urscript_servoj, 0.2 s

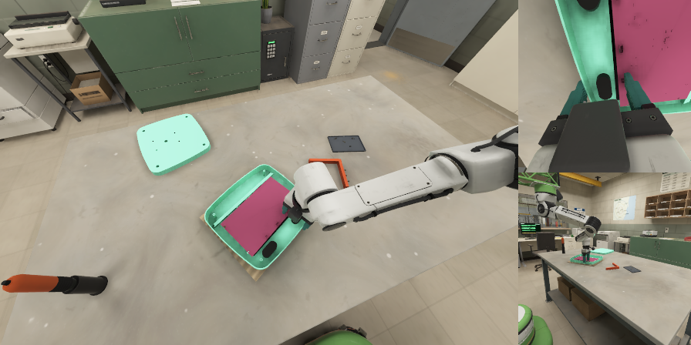R joints 62 78 -131 134 51 -72 -36, 656 -10 802, 1 0 -100, 87 49 1, 69. Torso joints 451. Base. Head -20 56. Camera 509 171 1360, 52 -19 -83, -34 -94 0
servoj([1.0822, 1.3542, -2.2783, 2.3377, 0.8843, -1.2560, -0.6273])
rq_move(67)
set_torso([0.451])
set_base([0.000, 0.000, 0.0000])
set_head([-0.3466, 0.9788])

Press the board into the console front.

servoj([1.0773, 1.3545, -2.2748, 2.3343, 0.8955, -1.2596, -0.6255])
rq_move(94)
